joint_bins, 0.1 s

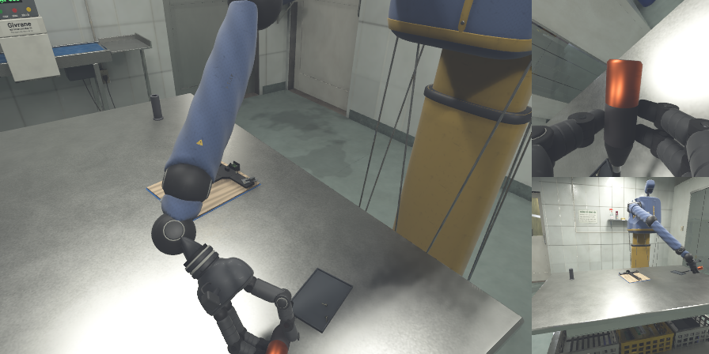R joints 70 -2 -135 39 5 57 -146, 834 232 91, -35 74 -58, 67 -24 -70, 28, tips 0 -26 176, 15 25 178, -15 25 178. Torso joints 948. Base. Camera 1064 524 669, -48 -69 -54, -82 57 0

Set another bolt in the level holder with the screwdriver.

126 127 128 126 128 129 128 23 128 128 128 128 128 128 128 128 128 128 128 128 128
